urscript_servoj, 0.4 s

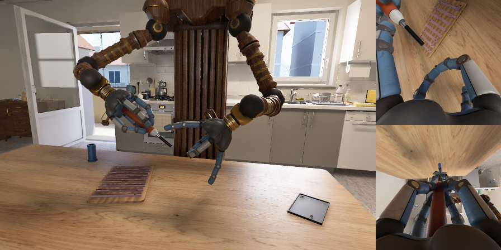R joints 61 61 -103 99 105 -51 -106, 638 -81 243, 3 79 -61, -65 48 59, 21, tips 0 -20 179, 21 -2 178, 3 21 177, -20 3 177. L joints 64 30 -83 93 74 -73 19, 640 83 145, 9 -75 -65, -100 -7 -6, 0, tips 0 7 162, 127 0 171, 0 -8 162, -127 0 172. Torso joints 496. Base. Camera 1362 241 408, -96 -21 -20, -22 98 1
servoj([1.0578, 1.0586, -1.7922, 1.7222, 1.8307, -0.8864, -1.8574]) # right
rq_move(227) # right
set_thumb([0.000, -0.020, 0.179]) # right
set_index([0.021, -0.002, 0.178]) # right
set_middle([0.003, 0.021, 0.177]) # right
set_ring([-0.020, 0.003, 0.177]) # right
servoj([1.1208, 0.5170, -1.4543, 1.6152, 1.2876, -1.2699, 0.3302]) # left
rq_move(255) # left
set_thumb([0.000, 0.007, 0.162]) # left
set_index([0.127, 0.000, 0.171]) # left
set_middle([0.000, -0.008, 0.162]) # left
set_ring([-0.127, 0.000, 0.172]) # left
set_torso([0.496])
set_base([0.000, 0.000, 0.0000])

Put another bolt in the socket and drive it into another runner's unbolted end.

servoj([1.0582, 1.0601, -1.7922, 1.7240, 1.8302, -0.8862, -1.8552]) # right
rq_move(247) # right
set_thumb([0.000, 0.008, 0.160]) # right
set_index([-0.020, 0.000, 0.147]) # right
set_middle([0.001, -0.019, 0.147]) # right
set_ring([0.018, 0.001, 0.149]) # right
servoj([1.0649, 0.4904, -1.4423, 1.6166, 1.2631, -1.2357, 0.3599]) # left
set_thumb([0.000, 0.006, 0.161]) # left
set_index([0.126, 0.000, 0.171]) # left
set_middle([0.000, -0.005, 0.160]) # left
set_ring([-0.126, 0.000, 0.172]) # left
set_base([0.000, 0.000, 0.0001])
